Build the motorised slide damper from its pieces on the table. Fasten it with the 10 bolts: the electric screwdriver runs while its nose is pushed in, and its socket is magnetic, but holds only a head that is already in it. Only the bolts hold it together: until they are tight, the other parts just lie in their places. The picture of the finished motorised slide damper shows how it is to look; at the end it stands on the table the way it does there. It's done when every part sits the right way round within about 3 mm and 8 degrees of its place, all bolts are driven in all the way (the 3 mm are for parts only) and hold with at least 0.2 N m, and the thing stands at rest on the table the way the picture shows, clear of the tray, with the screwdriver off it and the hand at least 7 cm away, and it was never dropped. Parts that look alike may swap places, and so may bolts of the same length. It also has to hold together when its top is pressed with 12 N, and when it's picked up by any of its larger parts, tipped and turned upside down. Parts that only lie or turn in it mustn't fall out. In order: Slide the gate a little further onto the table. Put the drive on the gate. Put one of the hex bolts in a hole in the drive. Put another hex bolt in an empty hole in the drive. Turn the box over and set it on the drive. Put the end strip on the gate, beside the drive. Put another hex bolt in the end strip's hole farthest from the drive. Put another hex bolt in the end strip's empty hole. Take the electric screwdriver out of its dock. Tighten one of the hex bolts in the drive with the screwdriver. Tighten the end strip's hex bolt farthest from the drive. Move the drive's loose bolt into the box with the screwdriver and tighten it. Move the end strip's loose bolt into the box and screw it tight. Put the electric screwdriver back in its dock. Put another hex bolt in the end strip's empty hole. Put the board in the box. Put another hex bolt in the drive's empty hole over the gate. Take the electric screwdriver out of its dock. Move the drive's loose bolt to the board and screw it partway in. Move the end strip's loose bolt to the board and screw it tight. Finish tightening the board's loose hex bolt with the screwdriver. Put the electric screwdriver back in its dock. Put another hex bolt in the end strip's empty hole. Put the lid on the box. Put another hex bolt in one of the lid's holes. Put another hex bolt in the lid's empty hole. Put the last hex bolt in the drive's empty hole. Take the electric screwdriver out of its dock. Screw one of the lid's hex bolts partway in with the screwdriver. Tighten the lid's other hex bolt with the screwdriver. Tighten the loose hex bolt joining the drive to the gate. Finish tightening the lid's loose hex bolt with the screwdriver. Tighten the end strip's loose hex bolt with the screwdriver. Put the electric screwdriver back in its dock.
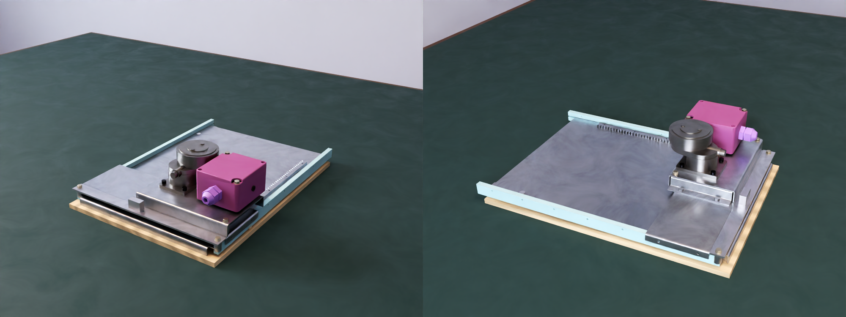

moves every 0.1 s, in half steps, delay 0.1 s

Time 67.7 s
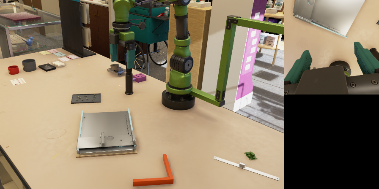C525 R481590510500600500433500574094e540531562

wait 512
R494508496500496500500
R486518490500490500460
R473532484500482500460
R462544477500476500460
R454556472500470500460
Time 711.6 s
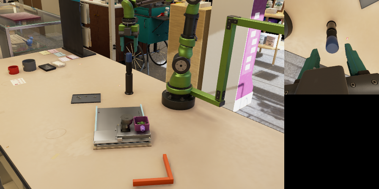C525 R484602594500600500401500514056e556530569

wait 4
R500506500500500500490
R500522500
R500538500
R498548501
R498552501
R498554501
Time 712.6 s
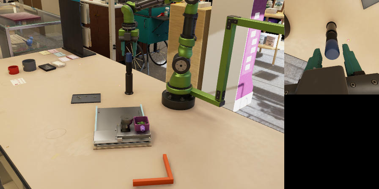C525 R484610594500600500401500514046e554530570

R500550500
R500540500
R501528502
R501514502
hold
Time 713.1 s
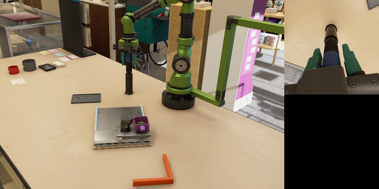C525 R483622594500600500401500514046e549530570

hold
R499498498500500500460
R500498500500500500460
R500500500500500500460
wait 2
R500500500500500500467
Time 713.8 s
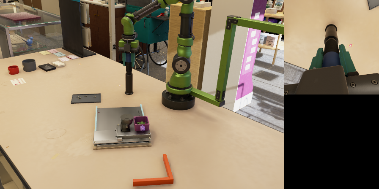C525 R484622594501600500401500514032e549530570

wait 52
R498496501
R498488501
R500476500
R502456499
R500438500
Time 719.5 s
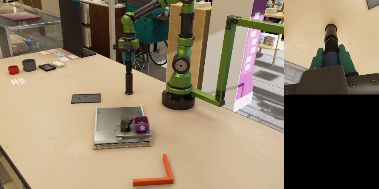C525 R484620595500600500401500514032e550530570

R498418501
R499404498
R502398499
R502410487
R497446450500502500500
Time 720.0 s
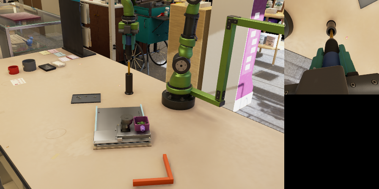C525 R484597594500600500401500514032e557530569

R492478416500504500500
R491494401500506500500
R490500400498506501500
R490502400498506501500
R493502401
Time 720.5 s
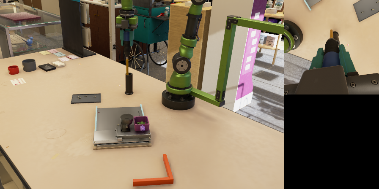C525 R482589573500600500402500518032e560531569

R492502399498504501500
R492502399497506499500
R491506401500506500500
R490508404500504500500
R489508402498504501500
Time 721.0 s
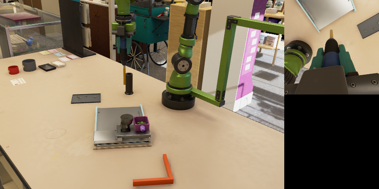C525 R481591545500600500403500523032e555530568

R491508401498506501500
R492508403
R492508403498504501500
R491510401498506501500
R491512401
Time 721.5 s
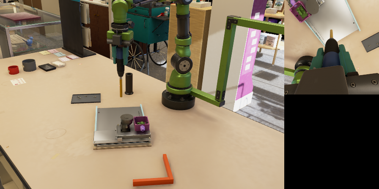C525 R479593518500600500404500527032e541530565

R494514405498504501500
R495518419498504501500
R495524449e460514482
R496524476498502501500
R498514494
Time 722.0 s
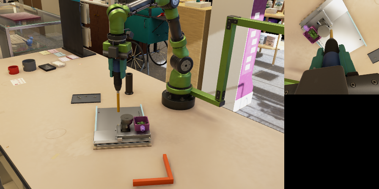C525 R478599495500600499405500530032e526534557

R500502500500500500500
R498498501
hold
hold
hold
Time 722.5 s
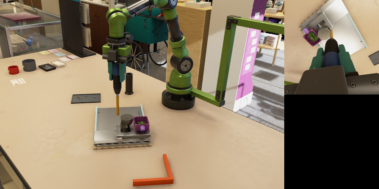C525 R478600494500600499405500531032e525534556

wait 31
R500502500500498500500
R502514499500490500500
R502526499502484499500
R498532501502484499500
R498534501500486500500
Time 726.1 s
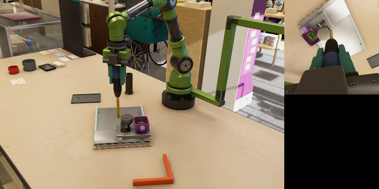C525 R478605494500600500403500523032e524535556

R498526501500492500500
R500518500
R500512500
R500506500
R500502500
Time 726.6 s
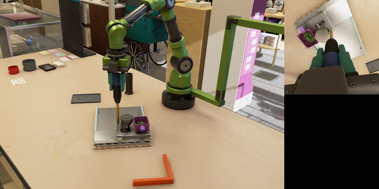C525 R478611495500600500402500518032e522535556

hold
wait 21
R501500502
R499500503497500499500
hold
hold
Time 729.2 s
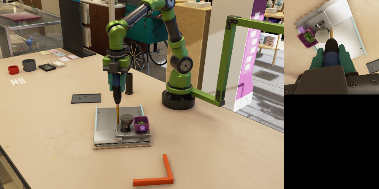C525 R477611495501600499402501518032e522535556

hold
hold
hold
R500500500
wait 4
R500502500
R500506500
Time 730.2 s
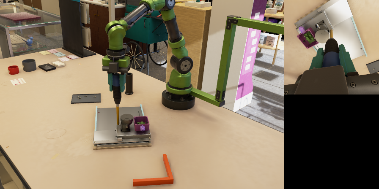C525 R477612495501600499402501518032e522535556

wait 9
R500502500
hold
R500504500
hold
hold
hold
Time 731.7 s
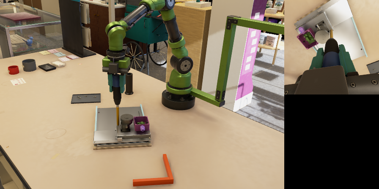C525 R477612495501600499402501518032e522535556

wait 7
R500496500
R500488500
R500478500
R500468500
R500458500
R499454498
